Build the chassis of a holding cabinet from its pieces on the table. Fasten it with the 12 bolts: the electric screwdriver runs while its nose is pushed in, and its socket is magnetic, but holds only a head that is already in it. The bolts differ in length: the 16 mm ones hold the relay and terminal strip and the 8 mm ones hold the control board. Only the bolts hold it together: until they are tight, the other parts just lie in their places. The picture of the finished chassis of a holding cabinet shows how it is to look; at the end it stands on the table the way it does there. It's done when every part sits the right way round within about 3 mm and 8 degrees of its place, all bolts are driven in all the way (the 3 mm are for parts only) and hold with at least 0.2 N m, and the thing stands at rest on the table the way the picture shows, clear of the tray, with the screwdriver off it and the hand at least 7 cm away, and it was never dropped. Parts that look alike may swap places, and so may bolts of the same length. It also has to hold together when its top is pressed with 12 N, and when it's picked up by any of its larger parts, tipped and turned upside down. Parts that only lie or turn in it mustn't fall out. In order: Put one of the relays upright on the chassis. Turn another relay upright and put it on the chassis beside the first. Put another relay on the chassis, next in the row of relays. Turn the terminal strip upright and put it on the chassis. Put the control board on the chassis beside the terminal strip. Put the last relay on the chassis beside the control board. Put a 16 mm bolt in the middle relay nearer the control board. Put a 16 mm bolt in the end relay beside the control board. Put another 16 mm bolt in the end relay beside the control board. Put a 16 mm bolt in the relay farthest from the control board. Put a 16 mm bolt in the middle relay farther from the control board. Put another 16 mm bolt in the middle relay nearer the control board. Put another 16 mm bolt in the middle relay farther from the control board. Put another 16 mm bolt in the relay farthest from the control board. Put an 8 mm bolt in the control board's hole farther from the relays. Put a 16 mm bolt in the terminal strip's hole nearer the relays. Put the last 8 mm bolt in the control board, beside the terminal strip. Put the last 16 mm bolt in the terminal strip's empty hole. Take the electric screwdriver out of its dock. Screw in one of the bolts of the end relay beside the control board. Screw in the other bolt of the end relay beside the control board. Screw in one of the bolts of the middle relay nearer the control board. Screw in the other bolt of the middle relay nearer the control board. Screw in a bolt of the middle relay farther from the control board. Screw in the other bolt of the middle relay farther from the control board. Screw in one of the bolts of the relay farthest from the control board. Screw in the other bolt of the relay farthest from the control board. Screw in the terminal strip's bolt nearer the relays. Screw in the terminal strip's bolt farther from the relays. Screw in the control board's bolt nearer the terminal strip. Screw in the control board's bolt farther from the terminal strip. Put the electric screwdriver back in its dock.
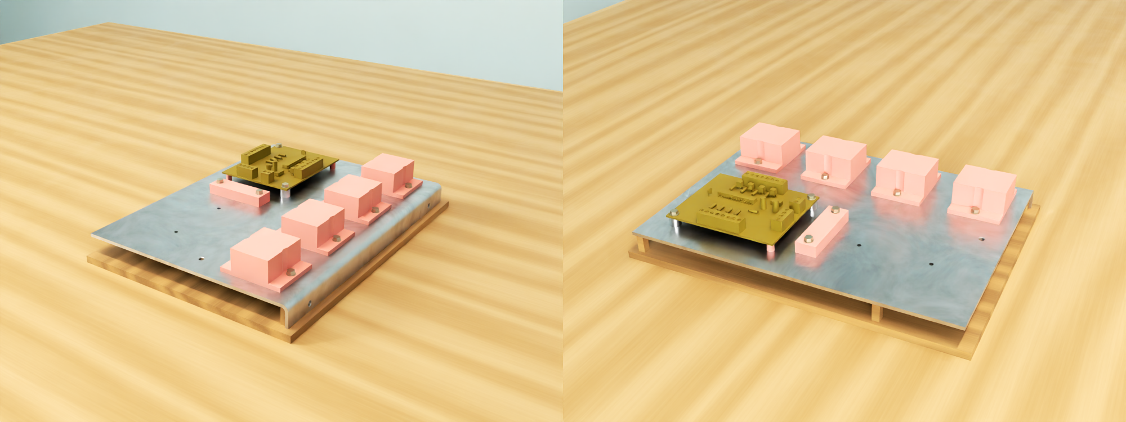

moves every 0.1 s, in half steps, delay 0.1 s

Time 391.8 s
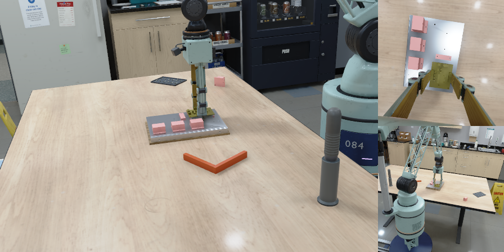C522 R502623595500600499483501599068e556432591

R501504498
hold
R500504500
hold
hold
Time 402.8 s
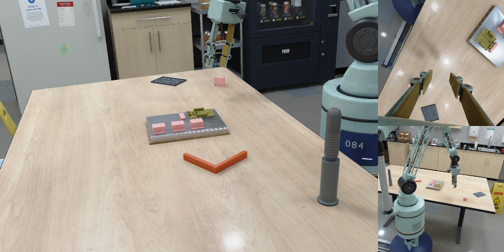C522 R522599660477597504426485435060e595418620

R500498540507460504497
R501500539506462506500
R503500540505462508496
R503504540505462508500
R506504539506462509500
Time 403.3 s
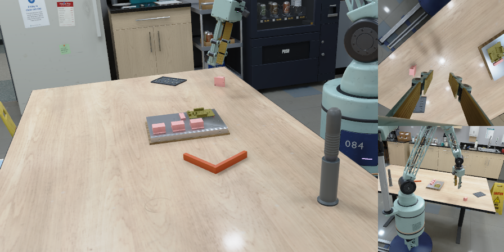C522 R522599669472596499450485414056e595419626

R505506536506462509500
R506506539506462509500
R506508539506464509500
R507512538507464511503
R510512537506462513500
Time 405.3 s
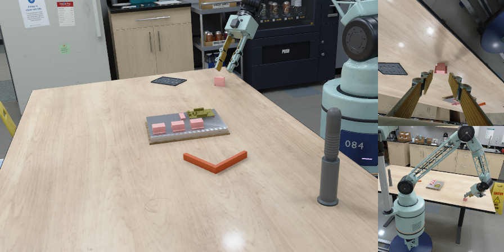C522 R534617707455574450574499432055e597453689

R504536517493484507500
R502532508
R500520500
hold
hold
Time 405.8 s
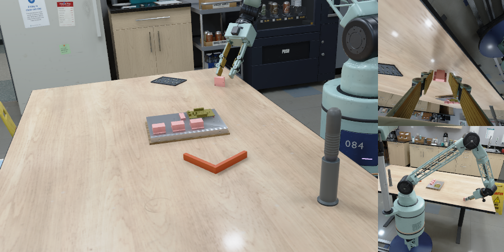C522 R535625710458570442580499441055e594465700

hold
hold
hold
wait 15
R500500500500498500497
R497504498
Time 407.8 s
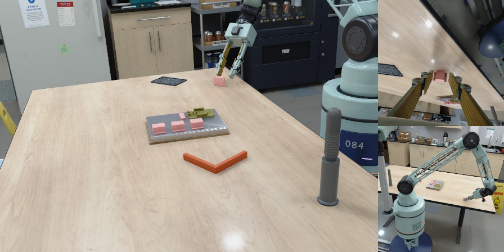C522 R535624710458571443580500440055e594465700

R493510493500500500492
R488518485
R485522479502500501500
R486520481
R490514486
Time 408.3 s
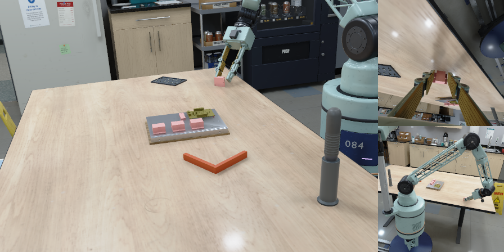C522 R532629706458571443581500441047e591467700

R494506494500500500500
hold
R500500500500500500460
R500500500500500500460
R500500500500500500460
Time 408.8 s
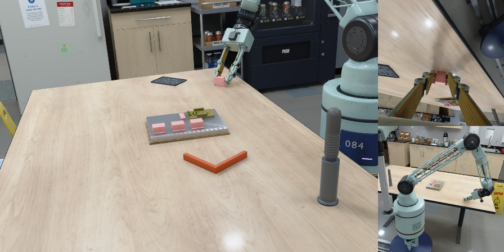C522 R532630705458571443581500441042e590467700

R500500500500500500465
hold
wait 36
R500498500
R500490500
R499476497
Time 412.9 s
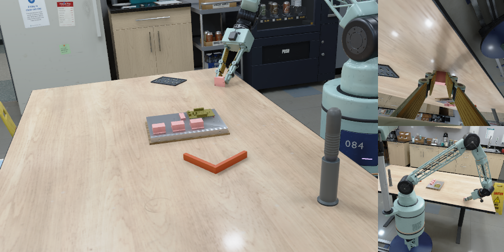C522 R532630705458571443581500441032e590467700

R498456489504502498500
R497444475506504494500
R495448445515508488500
R492460419521512482500
R489466401526514478500
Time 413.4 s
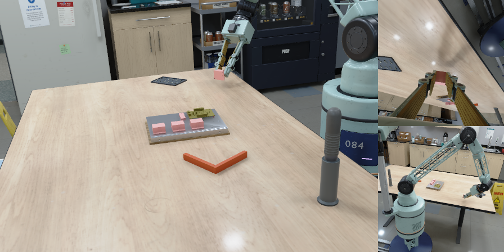C522 R531619700458575448578501438032e592455689

R489468401528514475500
R488470400526514474500
R487472402522514473500
R488474407519512477500
R487478416517512477500
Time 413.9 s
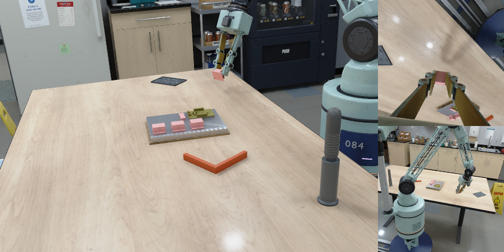C522 R528612675469591473569501427032e589432653

R488482421516512479500
R488486426513510480500
R489488431512510481500
R490490434512510481500
R490492434511510483500
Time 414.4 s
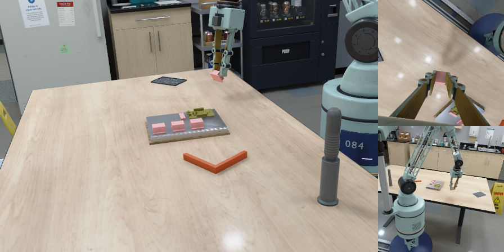C522 R525607655484598489561502421032e586423627

R490492434511510483500
R490494437509510482500
R489496431510512480500
R488498426511512479500
R488498419512514477500
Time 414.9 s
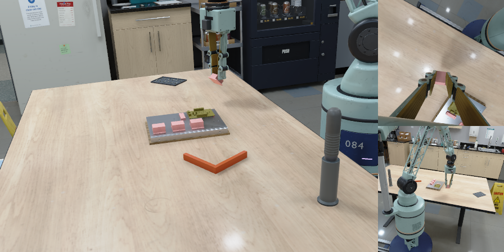C522 R522605637499600501553502415032e581421612

R485500415512514474500
R486502410511516471500
R484506402510516469500
R484510395509518468500
R482514394510518466500
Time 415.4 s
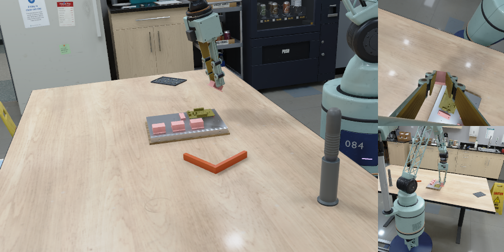C522 R519605615522597513543502410032e566427596

R481516396508520465500
R482518394506520464500
R484522395506520464500
R485526396504520464500
R487528402503520466500
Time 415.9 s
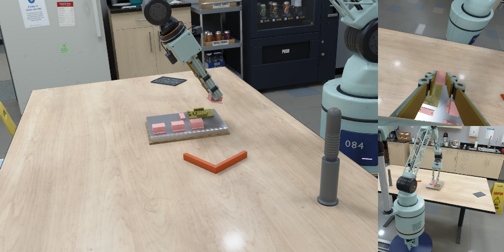C522 R514609588551584517529503404032e541443578

R490538423501516472500
R493548448498512480500
R497548475498508489500
R499534490
R501518498496504502500
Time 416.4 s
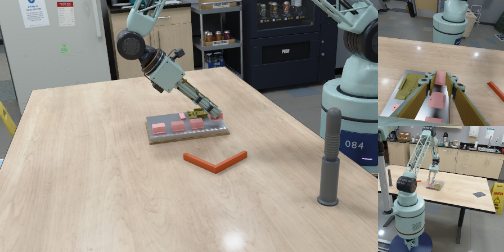C522 R512619571570570514519501402032e520465569

hold
hold
hold
hold
hold
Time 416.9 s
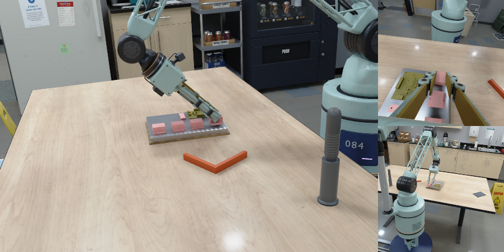C522 R512621571569571512517500402032e520464570

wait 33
R499502502
R498506503
R497508505501500498500
R498510503
R497508501
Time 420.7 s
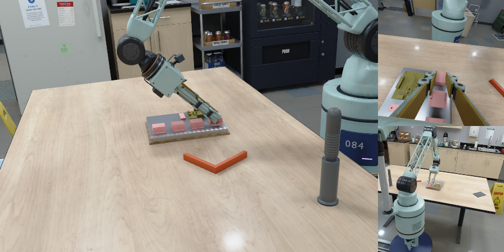C522 R512622571569571512517500402032e519465570

R500506500
R500504500
hold
R500502500
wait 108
R500502500500500500514
R500502500500500500512
hold
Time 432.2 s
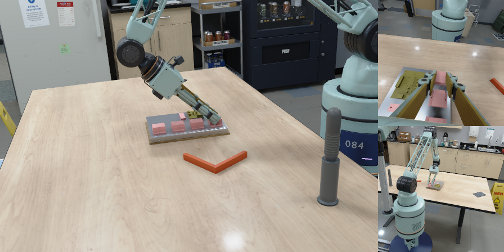C522 R511623571570571513517501402032e518467569

hold
hold
hold
R500496500
R500488500
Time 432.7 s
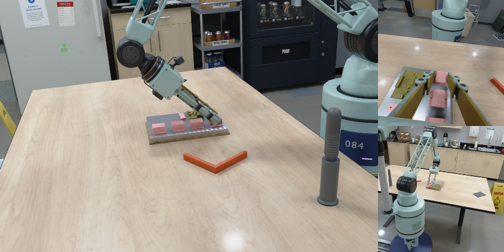C522 R511623571570571513517501402044e518467570

R498474503
R494456513500504500500
R490450531499512497497
R485464561499524494500
R476482587500534493494
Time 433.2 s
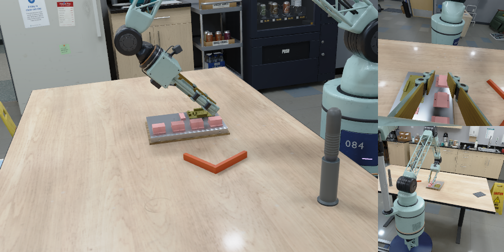C522 R510614575570571509512501401044e522462573

R474490602501540491500
R472490603501540491496
R474492604499538490500
R475494603499538490497
R475494603498538492500
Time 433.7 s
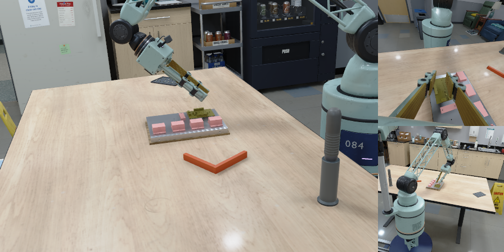C522 R503611601573566484478500402031e518467601

R475494603498536492497
R475496603498536492500
R476498601498538492496
R478498602497538493500
R477500604497538493497
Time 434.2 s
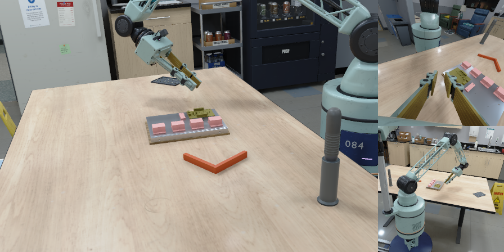C522 R496609627568561458447501415025e518476630

R478504602497538493500
R477506599494538494497
R478506598494538494500
R477506599494540494497
R479506600495540497500
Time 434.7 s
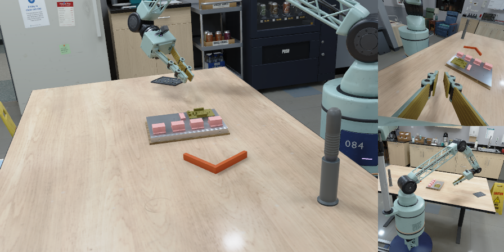C522 R490610652553556436422501437016e522487657

R479510600494540498500
R480512599492540497500
R480514599492540497496
R480514599492540497500
R480516599494540498500
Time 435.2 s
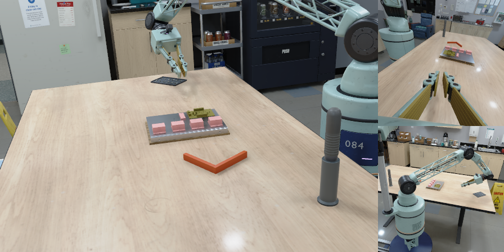C522 R484611678530550419406501466013e531501681

R478518598493540500500
R478516595493542500500
R478520595493542500500
R480520596492542502503
R478524598492542502500
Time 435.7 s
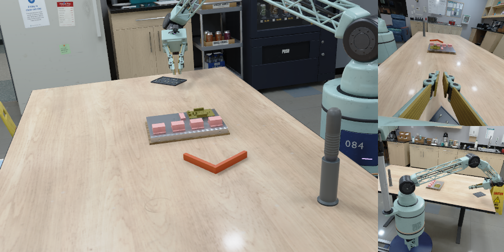C522 R479615703502545411400502499013e542515700

R478522595492542502500
R478524595492542505497
R479524593492544505500
R478524595492544505500
R480526587495540504500
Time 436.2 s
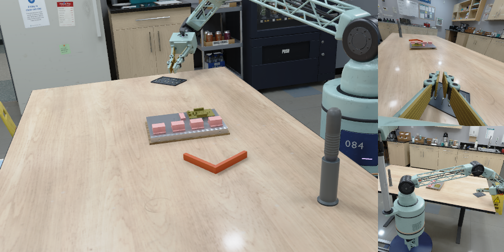C522 R473620727471539412405502532011e554528715

R484532570497534505500
R489534547498526503500
R492534523
R496524507
R497514501502504501500
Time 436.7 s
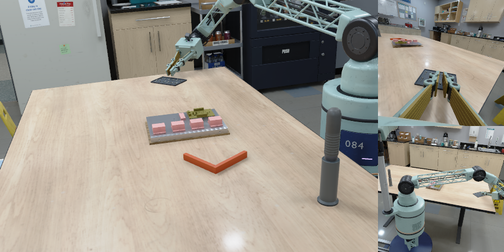C522 R470627741454535419413502550011e562537722

hold
hold
hold
hold
hold
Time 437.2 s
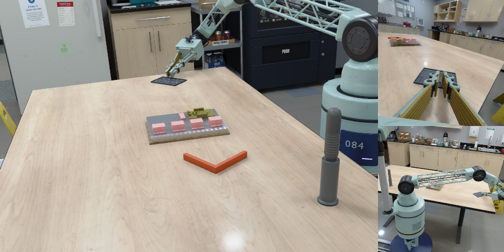C522 R470628741453536420414501551011e562536722

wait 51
R500502500
R500506500
R500510500497500501500
R499510497
R499510497
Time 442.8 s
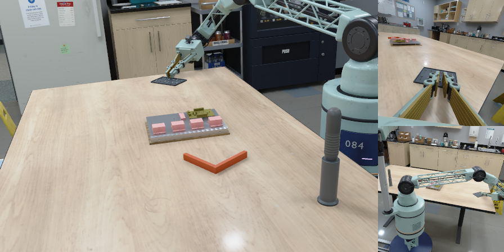C522 R470630741453535419414501551011e562538722

R499506497
R500506500
hold
R500500500500500500489
hold
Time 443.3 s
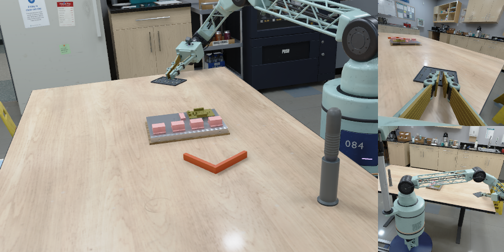C522 R470631740453535419414501551011e562539722

hold
hold
hold
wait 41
R500494500
R500484500
